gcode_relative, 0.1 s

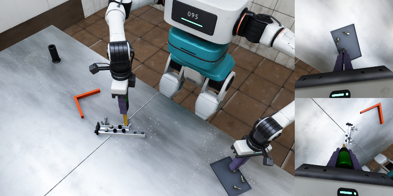R 576 -15 980, 0 0 -100, -85 -53 0, 36. L 433 418 781, 14 -12 -98, 75 -64 19, 5. Base. Camera 1000 405 1723, -52 -38 -76, -60 80 1

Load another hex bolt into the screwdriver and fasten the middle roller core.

T1 G91 G1 X0.0 Y0.0 Z0.0 A0.0 B0.0 C0.0 S0.0
T2 G91 G1 X1.4 Y-2.1 Z0.1 A0.0 B0.0 C0.0 S0.0
